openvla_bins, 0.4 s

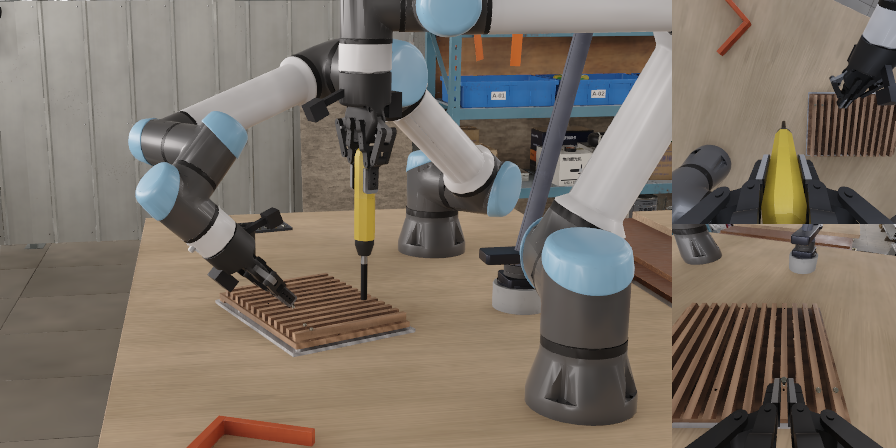R -89 112 1538, 63 59 50, 50 19 -85, 6. L 41 -72 1372, 0 97 24, -50 -21 84, 29. Camera 539, 0 -97 -23

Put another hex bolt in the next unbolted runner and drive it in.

127 132 128 128 128 128 17 128 128 128 128 128 128 58
